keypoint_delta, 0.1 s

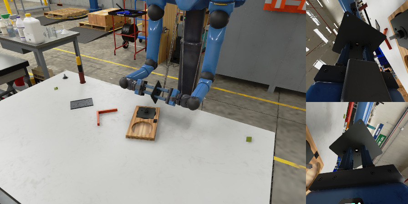R 13 632 1070, 87 0 -49, 24 -87 43, 25. L 33 625 1044, -87 -1 50, -32 77 -55, 39. Base. Camera 791, 0 55 83, 100 -1 0

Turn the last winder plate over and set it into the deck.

R502501499 L500500500513469522488530478 B500500500
